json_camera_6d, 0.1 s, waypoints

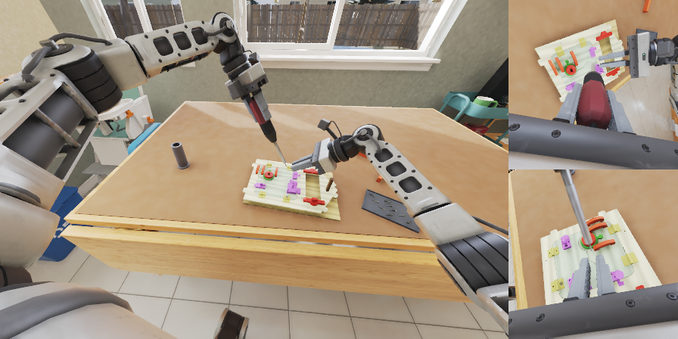R 136 -12 556, -72 30 62, 36 -60 71, 10. L 22 -152 484, 47 75 46, 61 11 -79, 34. Base. Head 20 42. Camera 456, 0 -74 -67
{"right": {"position": [0.136, -0.012, 0.556], "rotation": [-0.591, -0.737, -0.328, 0.359, -0.604, 0.712], "gripper": 0.010}, "left": {"position": [0.022, -0.152, 0.484], "rotation": [0.645, -0.649, 0.403, 0.605, 0.111, -0.788], "gripper": 0.034}, "base": [0.000, 0.000, 0.000], "head": [0.342, 0.732]}

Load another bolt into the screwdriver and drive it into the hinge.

{"right": {"position": [0.150, -0.016, 0.544], "rotation": [-0.563, -0.796, -0.224, 0.441, -0.519, 0.732], "gripper": 0.010}, "left": {"position": [0.026, -0.154, 0.466], "rotation": [0.645, -0.648, 0.404, 0.605, 0.111, -0.788], "gripper": 0.000}, "base": [0.000, 0.000, 0.000], "head": [0.339, 0.732]}
